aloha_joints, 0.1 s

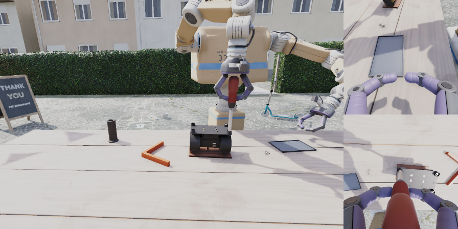R joints 114 3 -127 60 -71 37 -115, 492 -181 225, -2 -1 -100, -17 -99 2, 23, tips 0 -21 130, 0 19 130. L joints 57 53 -80 88 -46 18 121, 391 210 56, 6 -70 -71, -100 -5 -4, 12, tips 0 15 130, 0 -14 131. Torso joints 508. Base. Camera 1098 -449 366, -96 8 -28, 9 100 -2
[0.998, 0.918, -1.395, 1.528, -0.800, 0.321, 2.118, 0.10, 0.000, 0.015, 0.130, 0.000, -0.014, 0.131, 1.981, 0.050, -2.223, 1.044, -1.236, 0.654, -2.002, 0.18, 0.000, -0.021, 0.130, 0.000, 0.019, 0.130, 0.508, 0.000, 0.000, 0.000]

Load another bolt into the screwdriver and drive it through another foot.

[0.999, 0.918, -1.394, 1.527, -0.801, 0.322, 2.118, 0.10, 0.000, 0.014, 0.130, 0.000, -0.014, 0.131, 1.971, 0.053, -2.222, 1.047, -1.230, 0.645, -1.999, 0.06, 0.000, -0.007, 0.122, 0.000, -0.003, 0.117, 0.508, 0.000, 0.000, 0.000]
